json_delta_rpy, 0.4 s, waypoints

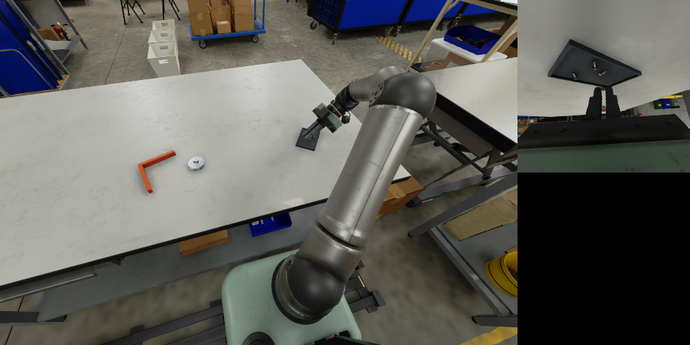R 510 -198 34, -9 73 -67, -99 -13 0, 6. Base. Camera 4 131 549, 58 -15 -80, -25 -97 0

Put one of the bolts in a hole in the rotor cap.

{"arm": {"position": {"x": -2.2, "y": 57.3, "z": 49.5}, "rotation": {"roll": -7.9, "pitch": -0.8, "yaw": -0.9}, "grip": 0.00}, "base": {"forward": 0.1, "left": 0.2, "turn_left": 0.0}}
